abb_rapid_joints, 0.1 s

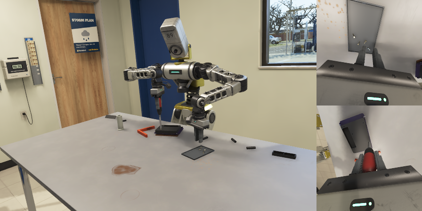R joints 92 2 -87 91 91 -93 -23, 374 74 193, 0 0 -100, 93 38 0, 30. L joints 58 71 -70 93 82 -79 9, 422 402 59, 0 -5 -100, -21 -98 5, 21. Torso joints 382. Base. Camera 1415 1137 549, -68 -70 -23, -70 71 -9
T_ROB_R: MoveAbsJ [91.6,2.1,-86.9,91.1,91.3,-93.3,-23.1], vmax, fine, tool0;
T_ROB_R: g_MoveTo 30.3;
T_ROB_L: MoveAbsJ [57.8,70.8,-69.7,93.2,81.8,-79.4,8.6], vmax, fine, tool0;
T_ROB_L: g_MoveTo 20.5;
Set_torso [382.2];
Set_base [0.0,0.0,0.0];

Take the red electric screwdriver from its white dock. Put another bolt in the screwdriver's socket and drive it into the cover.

T_ROB_R: MoveAbsJ [91.7,2.1,-86.8,91.1,91.4,-93.4,-23.1], vmax, fine, tool0;
T_ROB_R: g_MoveTo 20.2;
T_ROB_L: MoveAbsJ [56.3,70.9,-70.8,92.4,78.9,-77.4,3.0], vmax, fine, tool0;
T_ROB_L: g_MoveTo 15.5;
Set_base [-0.1,0.0,0.0];
